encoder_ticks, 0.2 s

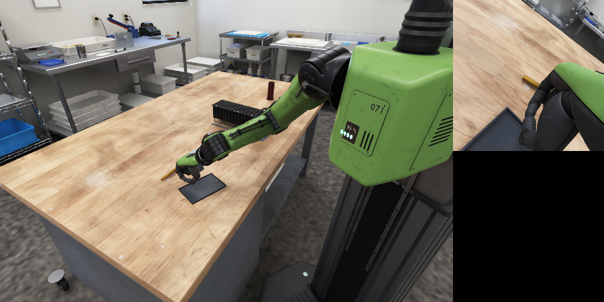R joints -18 45 122 -87 80, 375 -418 27, 7 -9 -99, 52 -84 11, 0, tips 18 39 106, 20 52 107, 6 44 65, -10 42 57. Torso joints 656. Base. Camera 536 280 606, -35 -77 -54, -91 42 0
1842,2562,3441,1053,2956,0,18,39,106,20,52,107,6,44,65,-10,42,57,656,0,0,2048

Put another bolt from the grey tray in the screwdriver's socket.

1842,2565,3442,1047,2960,0,18,42,104,20,49,106,6,44,64,-10,42,58,656,0,0,2048
